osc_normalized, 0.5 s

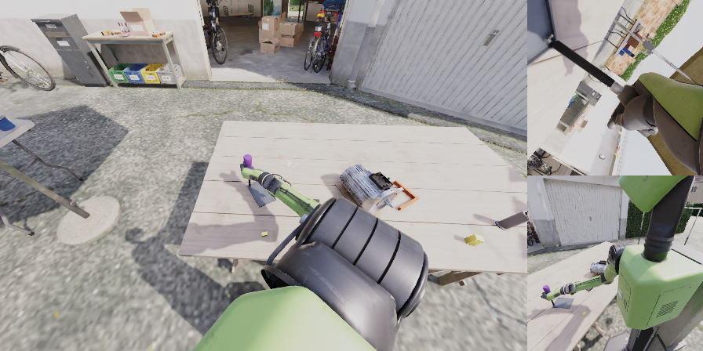R 568 -463 134, 77 -64 -5, 63 77 -7, 0, tips 10 57 120, 19 43 118, 5 46 75, -9 35 63. Base. Head -48 50. Camera 102 -58 762, 43 -48 -77, -74 -67 0

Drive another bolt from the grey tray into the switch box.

[-0.015, -0.083, -0.007, 0.000, 0.000, 0.000, 1.00, 0.000, 0.000, 0.000, 0.000, 0.000, 0.000, 0.000, 0.000, 0.000, 0.000, 0.000, 0.000, 0.000, 0.000, 0.000, 0.000, 0.000]
